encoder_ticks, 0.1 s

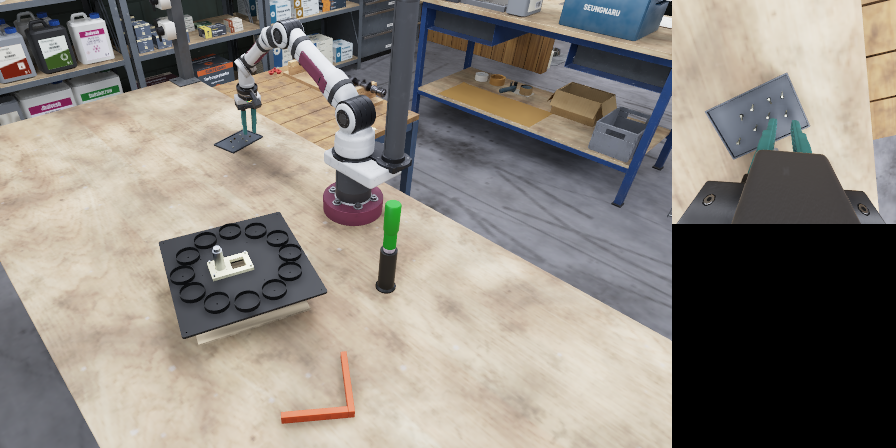R joints 91 57 71 -17 50 6, -21 -545 37, -4 -15 -99, -95 31 -1, 20. Camera 798 796 810, -54 -58 -61, -74 67 1
3086,2700,2854,1858,2616,2113,20

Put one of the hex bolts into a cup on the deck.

3085,2709,2850,1852,2607,2126,20
